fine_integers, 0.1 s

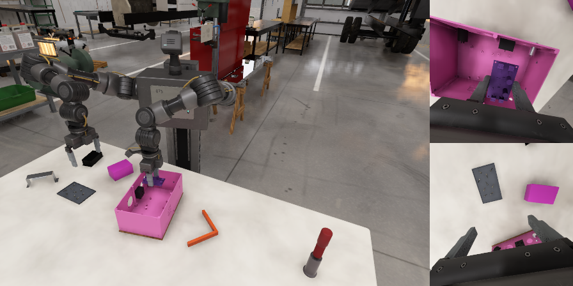R 440 -311 223, 0 0 -100, -94 34 0, 110. L 475 -15 158, -1 0 -100, -99 11 1, 47. Base. Camera 1243 279 838, -85 -4 -53, -8 100 4
44028,-31130,22284,17980,-25756,10,11000,47548,-1539,15839,20890,-23423,-110,4750,0,0,0

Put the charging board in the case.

44054,-31063,22289,17984,-25747,7,11000,47413,-1528,11167,20919,-23400,-63,4201,6,1,-4
